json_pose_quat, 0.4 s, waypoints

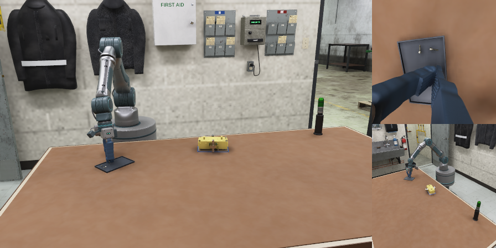R 590 256 17, 16 17 -97, -68 -70 -23, 0. Base. Camera 1638 1038 550, -89 -35 -28, -36 93 -2
{"arm": {"position": [0.590, 0.256, 0.017], "rotation": [0.108, -0.921, 0.373, -0.041], "gripper": 0.000}, "base": [0.000, 0.000, 0.000]}

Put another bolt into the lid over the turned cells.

{"arm": {"position": [0.587, 0.254, 0.020], "rotation": [0.100, -0.921, 0.373, -0.040]}, "base": [0.001, -0.001, 0.000]}
